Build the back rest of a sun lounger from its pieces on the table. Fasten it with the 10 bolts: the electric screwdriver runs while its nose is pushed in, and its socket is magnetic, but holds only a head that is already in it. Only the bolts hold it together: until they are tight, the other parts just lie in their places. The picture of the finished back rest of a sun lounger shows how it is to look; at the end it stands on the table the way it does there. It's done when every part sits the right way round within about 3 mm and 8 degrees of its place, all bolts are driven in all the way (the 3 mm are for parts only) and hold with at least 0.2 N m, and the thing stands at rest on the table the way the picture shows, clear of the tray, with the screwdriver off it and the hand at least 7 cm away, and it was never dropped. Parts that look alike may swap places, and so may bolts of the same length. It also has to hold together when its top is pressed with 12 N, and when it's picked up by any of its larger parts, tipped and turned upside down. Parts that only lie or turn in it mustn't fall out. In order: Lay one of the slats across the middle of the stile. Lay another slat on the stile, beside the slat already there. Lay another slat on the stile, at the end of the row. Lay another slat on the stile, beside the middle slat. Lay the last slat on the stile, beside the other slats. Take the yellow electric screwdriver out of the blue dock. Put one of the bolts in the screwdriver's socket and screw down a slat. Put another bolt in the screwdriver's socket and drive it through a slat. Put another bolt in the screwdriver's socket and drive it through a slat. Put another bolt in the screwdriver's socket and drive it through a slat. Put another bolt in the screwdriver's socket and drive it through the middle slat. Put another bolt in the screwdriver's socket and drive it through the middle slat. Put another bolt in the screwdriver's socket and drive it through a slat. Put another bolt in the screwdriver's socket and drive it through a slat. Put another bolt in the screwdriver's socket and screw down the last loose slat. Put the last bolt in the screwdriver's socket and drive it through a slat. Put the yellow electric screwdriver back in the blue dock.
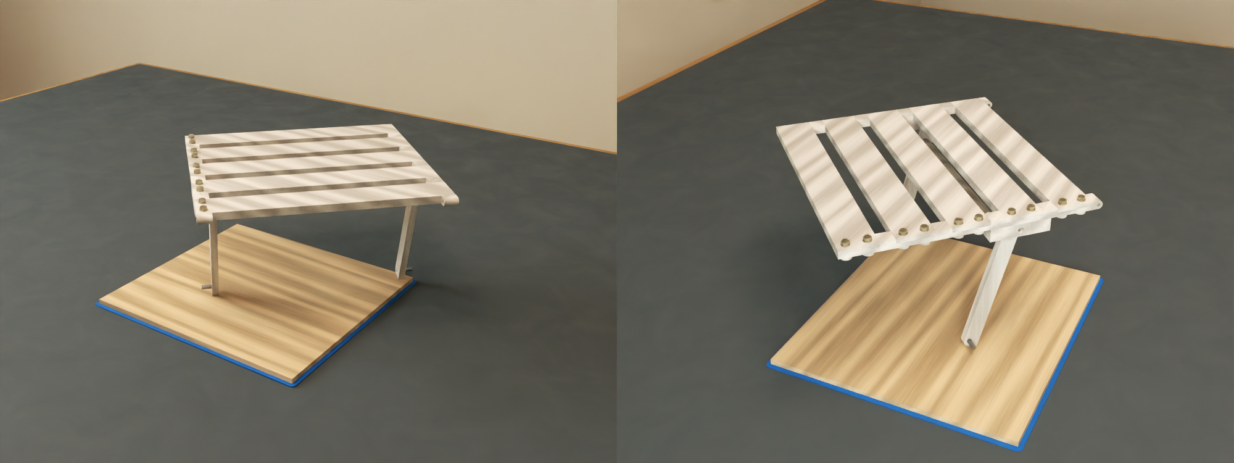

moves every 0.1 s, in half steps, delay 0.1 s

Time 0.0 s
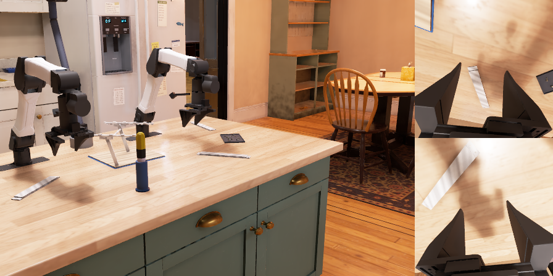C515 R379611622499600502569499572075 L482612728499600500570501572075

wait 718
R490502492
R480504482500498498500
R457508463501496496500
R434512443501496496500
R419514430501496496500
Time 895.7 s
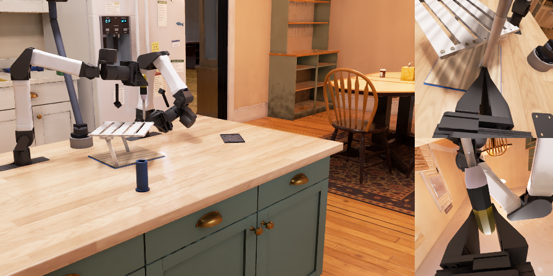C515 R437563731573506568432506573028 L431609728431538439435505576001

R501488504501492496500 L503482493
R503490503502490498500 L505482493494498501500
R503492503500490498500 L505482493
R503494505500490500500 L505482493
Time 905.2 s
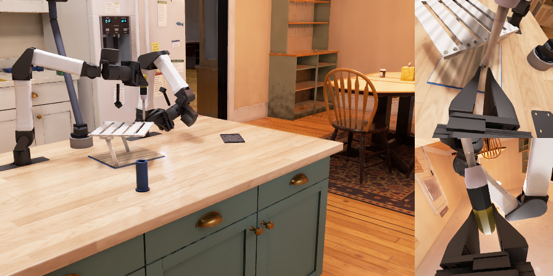C515 R437563731570508571428506569028 L432607729431540440436506577012

R441410501513526485500 L502446463528518461500
R429416487515534484500 L494444446533518454500
R431430468513540485500 L491452434536516451500
R443446449509542486500 L488468429536516449500
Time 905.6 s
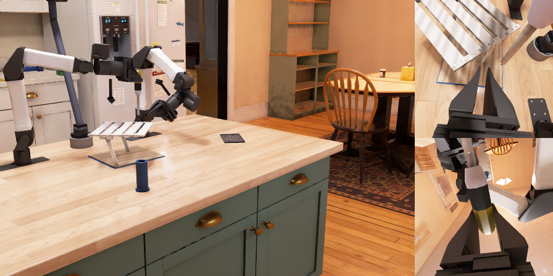C515 R429558731579506561439504579028 L433600724435561455446504584012

R455460436505542487500 L487482423532514444500
R465466436503536487500 L486500419528514444494
R475466444503528485500 L486522421527512447500
R483460459504518483500 L487540435524510454500
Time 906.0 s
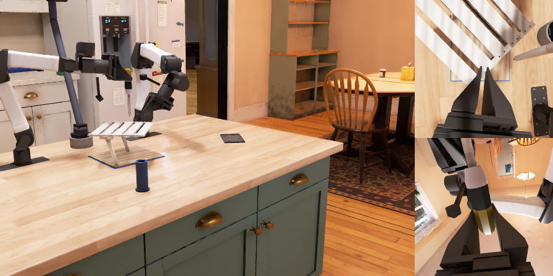C515 R421557720592506538462504592028 L431596710458588477456503590003

L488548458519508465500
L492546475514506478500
R497452495 L497534486
L500526492
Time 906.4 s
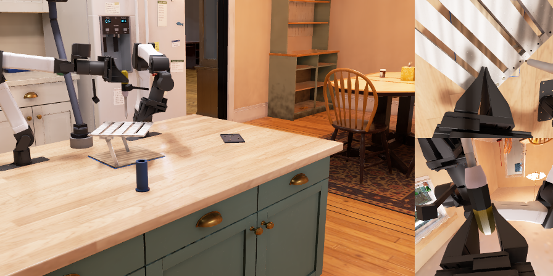C515 R420558717594506533467505594028 L429603704474596489460500592003

L501524496502500498500
L500524502505500497500
L503522503507500494500
L503522505509500494500
L503522505
L503522505511500493500
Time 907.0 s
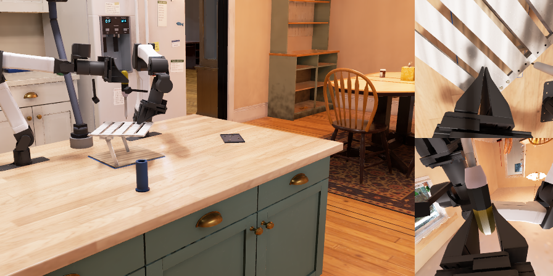C515 R420558717594506533467505594028 L429605703476596489461501592003

hold
hold
hold
hold
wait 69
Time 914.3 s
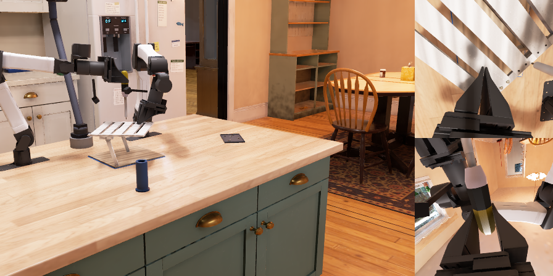C515 R420558717594506533466505594028 L429605703477597489461501592003

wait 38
R500452498
R504460501505500485500
R511468504
R516474507503500487500
R517478504
R515476503501500487500
R511470502503500487500
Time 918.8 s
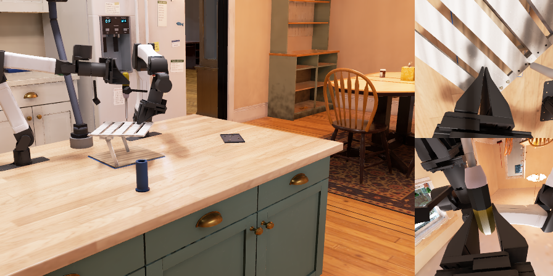C515 R421560717594508533466505594028 L429605703477597489461501592003

R509468502503500487500
R509470502
R510474500504500489500
R509478502
R508480500504500491500
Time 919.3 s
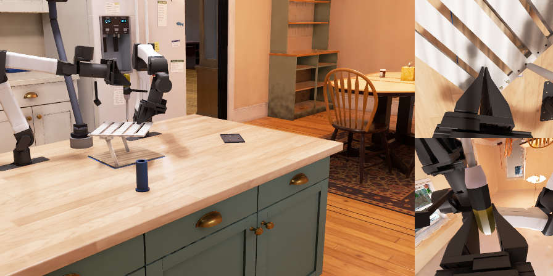C515 R422562717594509533466505594028 L429605703477597489461501592003

R508480500504500491500
R506478501504500491500
R506476501
hold
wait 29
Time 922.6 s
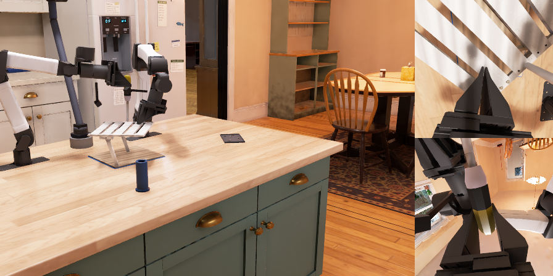C515 R423563718594510534466505594028 L429605703477597489461501592003

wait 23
R506484501503500493500
R506510499498500502500
R503542495495500513500
R494582493490502527500
R486622491484502540500
R472660486479502554500
R463688480476502565500
R460696478474502567500
R458700479475502569500
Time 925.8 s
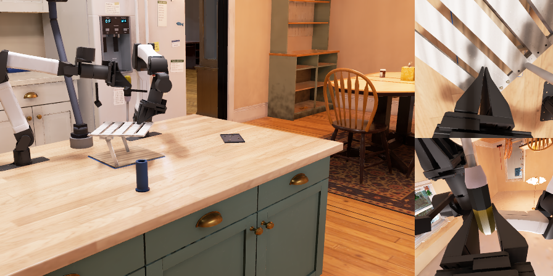C515 R422564718593511534465505594028 L429605703477597489461501592003

R458698479
hold
R458696479474502567500
hold
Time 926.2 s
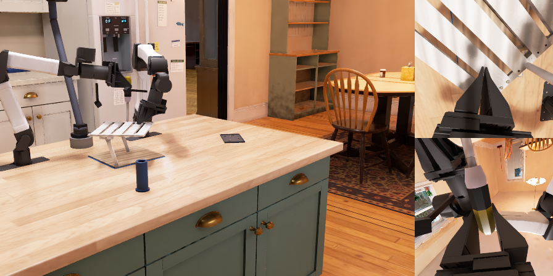C515 R423565718593512534465505594028 L429605703477597489461501592003

R460696478
hold
hold
hold
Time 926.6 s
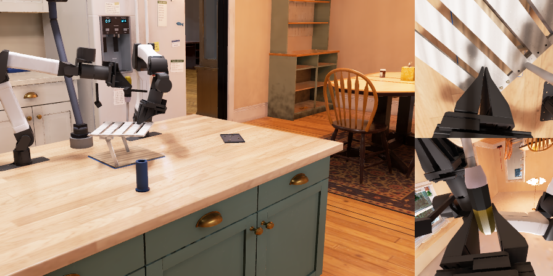C515 R423565718593512534465505594028 L429605703477597489461501592003

hold
hold
hold
hold
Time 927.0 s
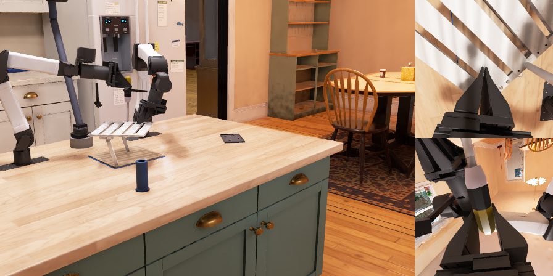C515 R423565718593512534465505594028 L429605703477597489461501592003

hold
hold
R460694478
hold
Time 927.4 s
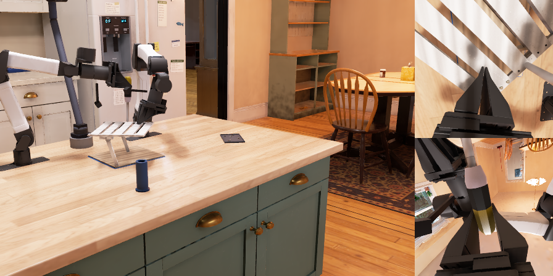C515 R423566718593513534465505594028 L429605703477597489461501592003

hold
hold
hold
R461694480
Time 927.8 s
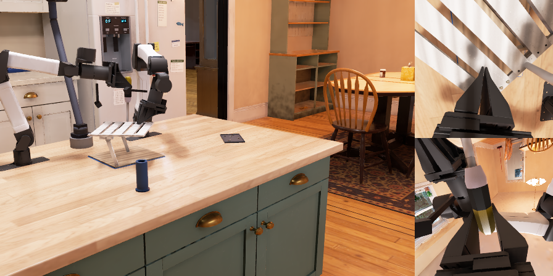C515 R423566718593513534465505594028 L429605703477597489461501592003

hold
hold
R458694479
hold
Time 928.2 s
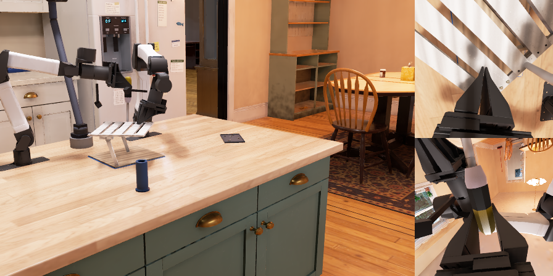C515 R423566718593513534465505594028 L429605703477597489461501592003

R457694481474502567500
hold
hold
R458692479
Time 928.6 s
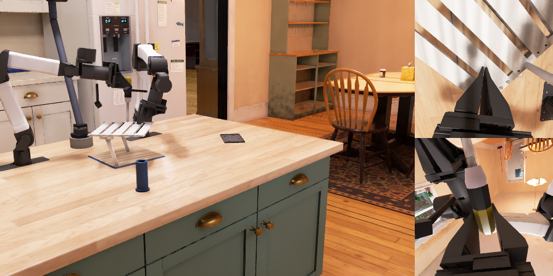C515 R423566718593513534465505594028 L429605703477597489461501592003

hold
hold
hold
R458692479
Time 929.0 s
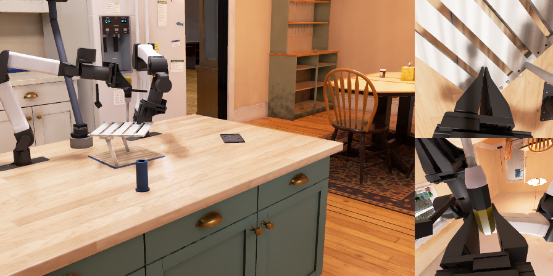C515 R423566718593513534465505594028 L429605703477597489461501592003

hold
R461682480475502563500
R469652482479502552500
R480616484484502538500
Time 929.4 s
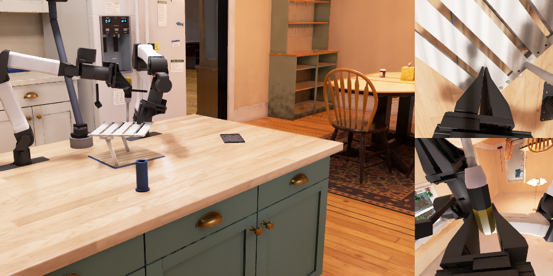C515 R423566718593513534465505594028 L429605703477597489461501592003

R489578488490502527500
R498542492495502513500
R503512495499502504500
R505490497501502496500
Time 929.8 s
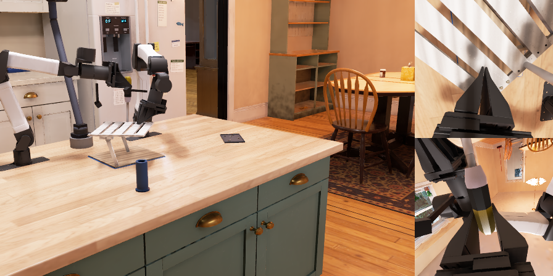C515 R423565718593511534465505594028 L429605703477597489461501592003

R507488496501502496500
hold
hold
hold
hold
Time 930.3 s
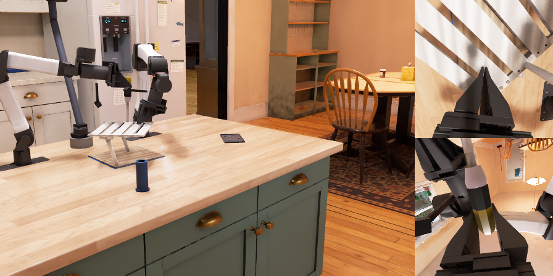C515 R423564717594511534466505594028 L429605703477597489461501592003

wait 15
R505468495506502488500 L506524507
R502438491509502477500 L508526508
R497412488513504466500 L508530510511500495500
R493388485517504457500 L509534512513500493500
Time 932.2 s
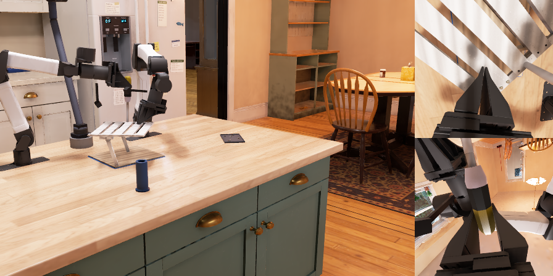C515 R423564717594510533466505594028 L430605703477597489461501592003

R490366484520504452500 L511536514515500493500
R489346486520504450500 L514538515
R489352488517504455500 L514540515
R492384492511502469500
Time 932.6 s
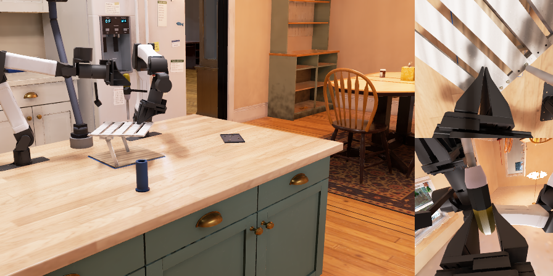C515 R421558716595502532468504594028 L430605703478597489461501592003

R499422496507502484500
R502448498503502493500
R504454499503502493500
R506456499
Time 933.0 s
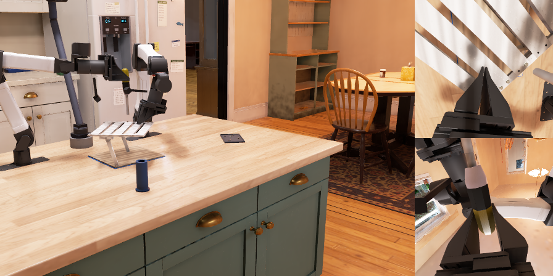C515 R421556716595504532468504595028 L430605703478597489461501592003

R506454499
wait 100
L512540516517500492500
hold
hold
hold
hold
hold
hold
hold
hold
hold
hold
hold
hold
hold
hold
hold
hold
hold
hold
hold
hold
hold
hold
hold
hold
hold
hold
hold
hold
hold
hold
hold
hold
hold
hold
hold
hold
hold
hold
hold
hold
hold
hold
hold
hold
hold
hold
hold
hold
hold
hold
hold
hold
hold
hold
hold
hold
hold
hold
hold
hold
hold
hold
hold
hold
hold
hold
hold
hold
hold
hold
hold
hold
hold
hold
hold
hold
L513536513515500493500
L511532512513500493500
L510522508509500496500
L511508502505498497500
L513490501503498497500
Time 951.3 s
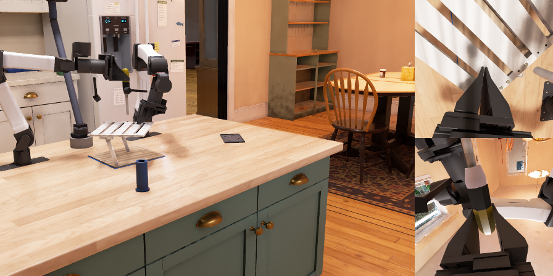C515 R421556716595505532468504595028 L430605703477597489460501592003

L520470506501494496500
L542456515501488494500
L571456531502478491500
L590462552506470490500
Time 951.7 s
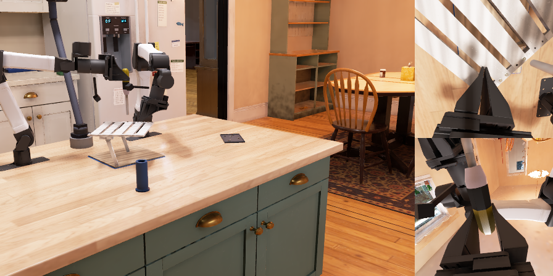C515 R421556716595505532468504595028 L433601705478597489457500590003

L601472567510464492500
L603488573513462493509
L601504576515462493500
L603520575515462495500
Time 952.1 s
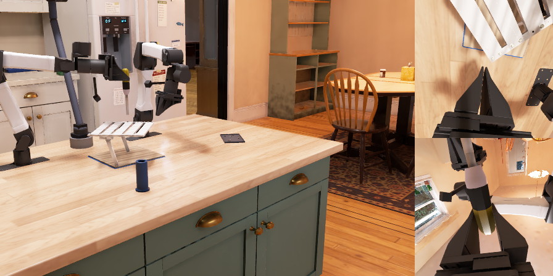C515 R421556716595505532468504595028 L450598715484598493438496578003

L604536579517462494500
L605546585520460498500
L603552585520460498500
L599554586520460498500
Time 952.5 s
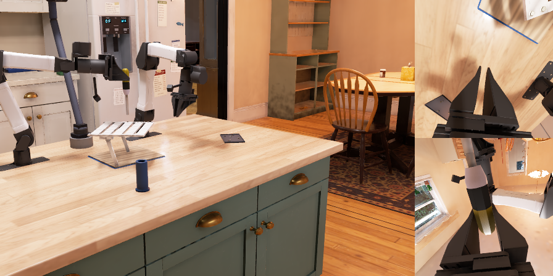C515 R421556716595505532468504595028 L468603728489599498421492561012

L598552589520462496500
L600550590518460496500
L606550587517460494500
L605550585517460494500
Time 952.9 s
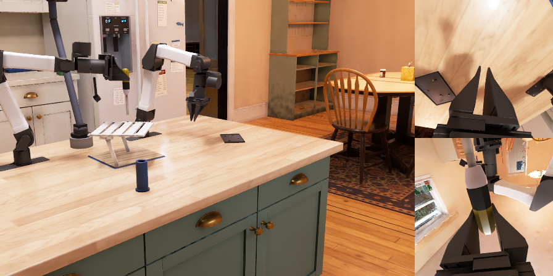C515 R421556716595505532468504595028 L485611743491599506409489540012

L607544583517460492500
L604542581514460491500
L602542580514462491500
L600548582514462491500
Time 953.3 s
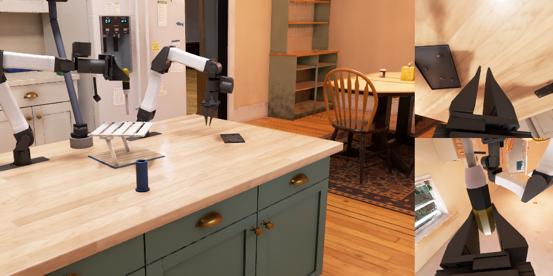C515 R421556716595505532468504595028 L504620758493599514402490515012

L599552586514460491500
L597554587514460491500
L595552585514462489500
L583548576512468489500
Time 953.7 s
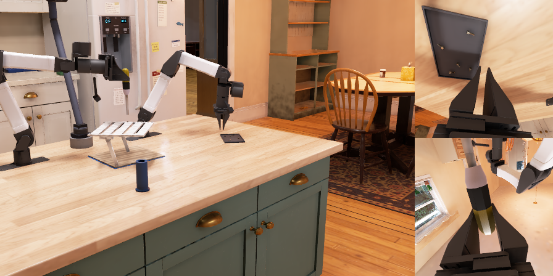C515 R421556716595505532468504595028 L518627770494598520400494495012

L565540561510474492500
L542530542507482494500
L526518523
L513510513
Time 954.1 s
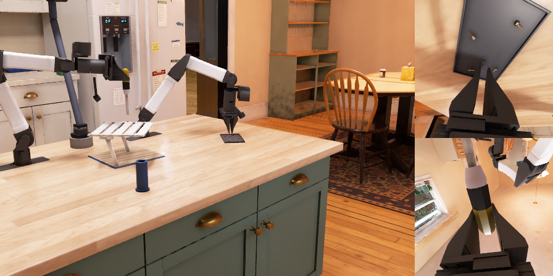C515 R421556716595505532468504595028 L527633779495597524402499481012

hold
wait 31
L508504506502498500500
hold
L508504506
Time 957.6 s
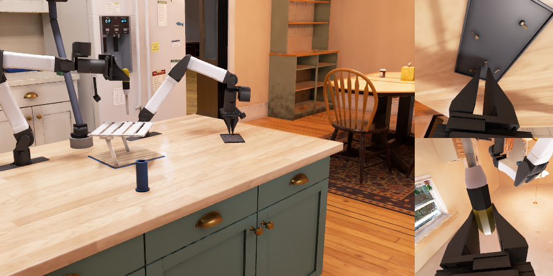C515 R421556716595505532468504595028 L528633780495597524402500481012

hold
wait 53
L503504505502496500500
L499502506502494498500
L497506507500492498500
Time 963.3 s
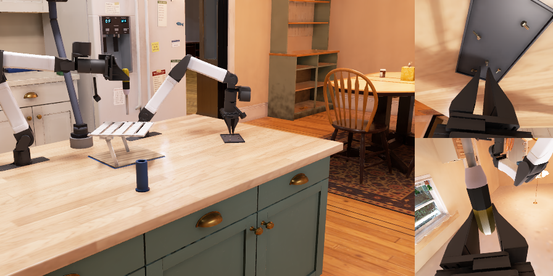C515 R421556716595505532468504595028 L528633780495597524402500480012

L493514504500490498500
L491514504
L493512504498494500500
L497504503
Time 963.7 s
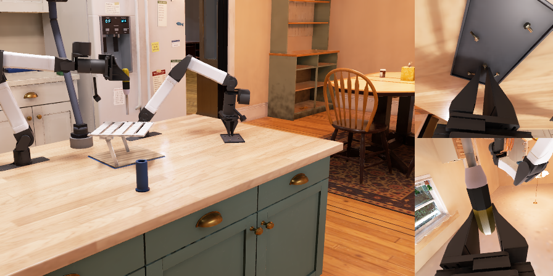C515 R421556716595505532468504595028 L527637780494597523403499476012

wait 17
L498500500500498498500
hold
L498502500500500500500
hold
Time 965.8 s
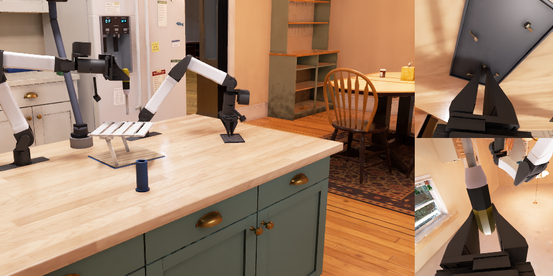C515 R421556716595505532468504595028 L527637780494597523403500476012

hold
hold
L500500498500500500488
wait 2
L500500500
L500490500
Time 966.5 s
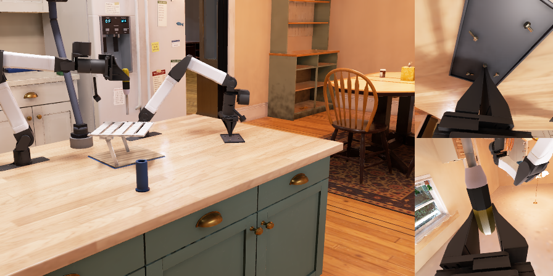C515 R421556716595505532468504595028 L526637780494597523403500477001

L504476501500500498500
L506464499501500496500
L510460498
L508466500
hold
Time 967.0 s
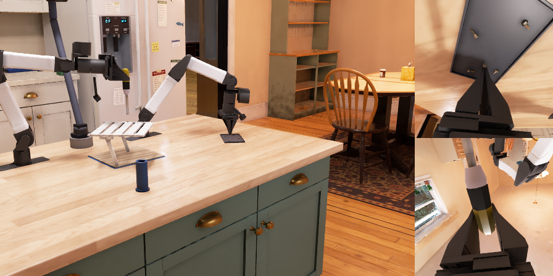C515 R421556716595505532468504595028 L526634780493597523403499477001

hold
L506480501
hold
hold
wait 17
